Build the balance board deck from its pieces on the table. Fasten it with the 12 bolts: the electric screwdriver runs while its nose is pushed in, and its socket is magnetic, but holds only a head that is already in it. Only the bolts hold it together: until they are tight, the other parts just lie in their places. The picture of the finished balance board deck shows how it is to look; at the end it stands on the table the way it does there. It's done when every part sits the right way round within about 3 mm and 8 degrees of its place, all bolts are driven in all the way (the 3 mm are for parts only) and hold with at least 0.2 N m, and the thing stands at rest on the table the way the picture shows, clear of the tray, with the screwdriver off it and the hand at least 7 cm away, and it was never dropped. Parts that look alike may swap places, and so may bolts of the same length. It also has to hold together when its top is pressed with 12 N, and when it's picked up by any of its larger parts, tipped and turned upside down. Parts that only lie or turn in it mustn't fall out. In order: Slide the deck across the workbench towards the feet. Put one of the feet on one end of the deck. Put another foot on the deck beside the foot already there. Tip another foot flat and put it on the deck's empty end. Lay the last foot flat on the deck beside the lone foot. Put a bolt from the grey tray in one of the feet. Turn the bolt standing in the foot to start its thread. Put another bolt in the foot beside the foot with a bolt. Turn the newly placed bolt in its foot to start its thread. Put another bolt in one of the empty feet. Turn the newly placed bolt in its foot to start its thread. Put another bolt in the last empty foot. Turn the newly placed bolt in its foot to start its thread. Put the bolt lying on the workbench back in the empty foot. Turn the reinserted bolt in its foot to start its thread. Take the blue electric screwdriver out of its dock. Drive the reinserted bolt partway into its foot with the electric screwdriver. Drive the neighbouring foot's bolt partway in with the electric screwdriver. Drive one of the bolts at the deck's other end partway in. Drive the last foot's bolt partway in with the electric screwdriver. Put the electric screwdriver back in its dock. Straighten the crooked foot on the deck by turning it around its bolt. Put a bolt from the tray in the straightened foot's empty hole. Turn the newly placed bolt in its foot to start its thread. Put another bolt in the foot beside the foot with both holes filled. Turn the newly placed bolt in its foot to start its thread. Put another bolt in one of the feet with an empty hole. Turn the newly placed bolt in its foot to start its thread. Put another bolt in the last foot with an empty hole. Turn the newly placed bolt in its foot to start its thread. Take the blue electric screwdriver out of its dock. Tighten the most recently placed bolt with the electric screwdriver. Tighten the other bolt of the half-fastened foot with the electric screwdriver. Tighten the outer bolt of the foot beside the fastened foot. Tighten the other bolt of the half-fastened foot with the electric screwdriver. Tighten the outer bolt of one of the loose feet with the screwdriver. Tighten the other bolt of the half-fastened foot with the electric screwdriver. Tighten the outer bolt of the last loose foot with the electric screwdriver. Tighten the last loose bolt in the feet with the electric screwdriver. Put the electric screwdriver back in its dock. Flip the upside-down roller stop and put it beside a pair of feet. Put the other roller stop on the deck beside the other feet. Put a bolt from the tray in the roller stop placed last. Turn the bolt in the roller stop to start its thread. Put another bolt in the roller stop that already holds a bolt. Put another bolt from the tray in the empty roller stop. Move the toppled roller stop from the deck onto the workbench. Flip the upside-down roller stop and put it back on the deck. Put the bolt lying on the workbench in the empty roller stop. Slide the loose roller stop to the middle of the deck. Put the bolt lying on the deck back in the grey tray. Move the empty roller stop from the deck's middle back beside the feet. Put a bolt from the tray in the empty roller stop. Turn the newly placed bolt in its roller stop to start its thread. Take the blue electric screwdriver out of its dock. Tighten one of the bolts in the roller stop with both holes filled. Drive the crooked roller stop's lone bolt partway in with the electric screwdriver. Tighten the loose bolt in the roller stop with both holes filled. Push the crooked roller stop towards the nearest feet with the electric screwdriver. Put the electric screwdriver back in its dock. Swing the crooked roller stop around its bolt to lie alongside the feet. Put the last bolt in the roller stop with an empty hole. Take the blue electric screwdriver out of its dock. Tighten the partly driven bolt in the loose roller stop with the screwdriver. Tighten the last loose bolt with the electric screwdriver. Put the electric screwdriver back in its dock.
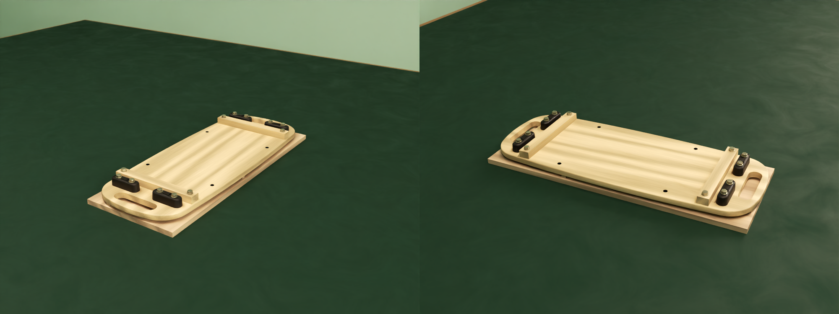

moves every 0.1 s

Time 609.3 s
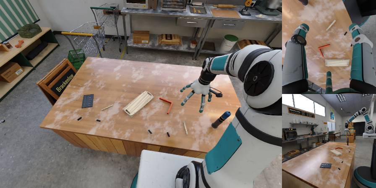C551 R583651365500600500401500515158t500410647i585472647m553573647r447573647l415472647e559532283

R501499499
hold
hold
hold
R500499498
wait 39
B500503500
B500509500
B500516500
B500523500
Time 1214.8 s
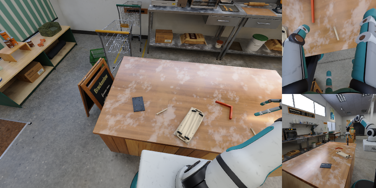C551 R694656337503600500527499404158t500413646i611464631m551570647r448570647l388464630e610559289

hold
hold
hold
hold
hold
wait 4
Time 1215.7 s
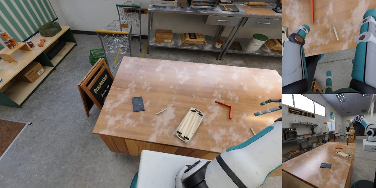C551 R694657337502600500527499404158t500413646i611464631m551571647r448570647l388464630e609560289

R496500501500498500500t500503500m499499500r501499500
R483509508500486500500t500506500m497496500r503497500
R469519515500472500500t500509500m495493500r505494500
R460523519499466500500t500510500m494492500r506492500
R458522520499466500500t500509500m494491500r506491500
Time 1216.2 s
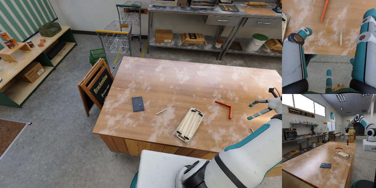C551 R683664343502600500557499418141t500422647i611464631m546564647r453564647l388464630e605557291

R458523520500466501500t500507500m494491500r506492500
R459523520500466501500t500505500m494491500r506492500
R458523520500466501500t500505500m493491500r506492500
R457524520500466501500t500506500m493491500r506491500
R458523520500466500500t500507500m493491500r506491500
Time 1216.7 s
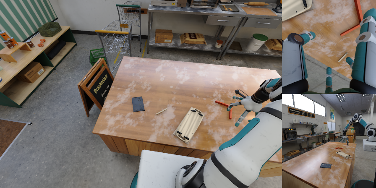C551 R661677354501600500595499469114t500432647i611464631m537551647r462552647l388464630e598555298

R459523520500466500500t500508500m493491500r506491500
R459523519500466501500t500508500m493490500r507491500
R459523519500466501500t500508500m493490500r507491500
R459524519500466501500t500508500m493490496r507491498
R458524519500466501500t500509500m493490492r507490494
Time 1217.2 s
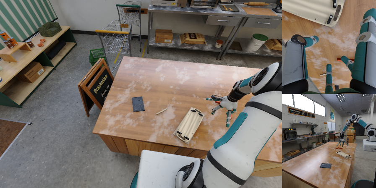C551 R639690365501600500594499533083t500444647i611464631m526537646r472539647l388464630e592558307

R458524519501466501500t500510500m493491488r507490490
R460522520501468500500t500510499m494491489r506491489
R463521518500475500500t500511495m494492493r506492491
R467519516500483501500t500511491m494491497r506492495
R473516514501491501500t500511488m496495499r507491498
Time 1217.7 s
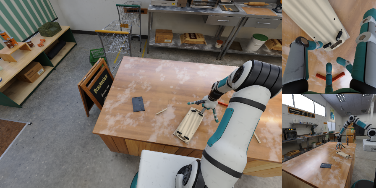C551 R618703375500600500566500575050t500460642i611464631m517523633r482525634l388464630e585563316

R478513511t500510491m497495500r504495499
R485509507t500510495m498497500r503496500
R491505505t500508498
R496502502t500507499r501498500
Rt500505500
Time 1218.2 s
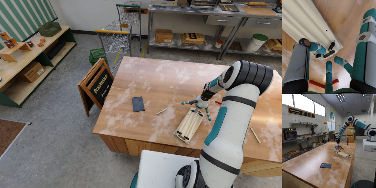C551 R611707379500600500564500577032t500474633i611464631m513518633r486519633l388464630e582566320

Rt500502500
R500499499t500502500
hold
hold
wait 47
R498501501500490500500
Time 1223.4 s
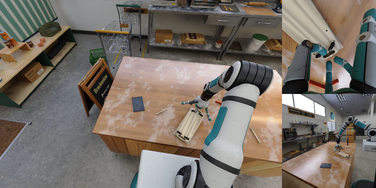C551 R610708379500600500563500578028t500478633i611464631m513518633r487518633l388464630e582566320

R495505504500473500500
R494508505500466500500
R495510504500470499500
R496512502500480499500
R498515500500491500500
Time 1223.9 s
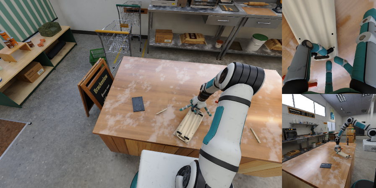C551 R608713381500600500521500598028t500478633i611464631m513518633r487518633l388464630e582570323

R500512499
hold
hold
R500499499
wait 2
R500500499
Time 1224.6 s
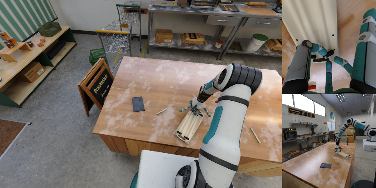C551 R608716381500600500520500598028t500478633i611464631m513518633r487518633l388464630e582572324

R500502499
R500504499
R500504499
R500503499
hold
